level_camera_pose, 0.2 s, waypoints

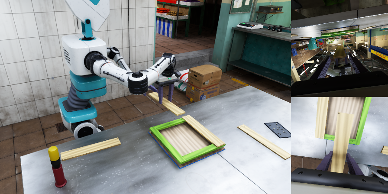R 129 625 1123, 0 100 0, -87 0 -49, 56. L 45 647 1271, 48 -5 -87, 88 1 48, 76. Base. Camera 1555, 1 47 88, 100 -2 0
R532656531500600500413500451056 L511662568548495413588501548076 B500500500

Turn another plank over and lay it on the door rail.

R532656531500600500413500451047 L515662562549495413587500549076
